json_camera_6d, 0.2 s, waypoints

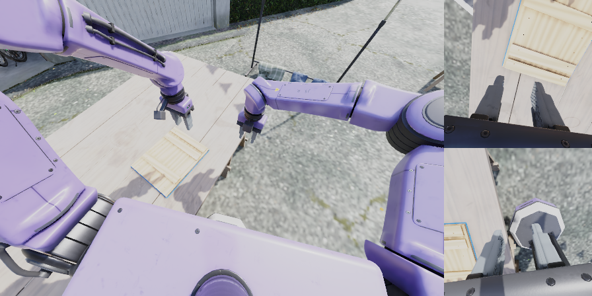R 106 -46 617, -2 56 83, 88 40 -25, 41. L -145 -94 566, 1 51 86, -88 -41 25, 41. Base. Camera 1466, 0 -50 -86
{"right": {"position": [0.106, -0.046, 0.617], "rotation": [0.474, -0.727, 0.497, 0.880, 0.404, -0.249], "gripper": 0.041}, "left": {"position": [-0.145, -0.094, 0.566], "rotation": [-0.478, 0.757, -0.445, -0.878, -0.406, 0.252], "gripper": 0.041}, "base": [0.000, 0.000, 0.000]}

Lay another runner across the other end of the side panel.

{"right": {"position": [0.107, -0.046, 0.616], "rotation": [0.483, -0.722, 0.495, 0.875, 0.412, -0.254], "gripper": 0.041}, "left": {"position": [-0.145, -0.095, 0.565], "rotation": [-0.487, 0.751, -0.446, -0.873, -0.413, 0.257], "gripper": 0.041}, "base": [0.000, 0.000, 0.072]}
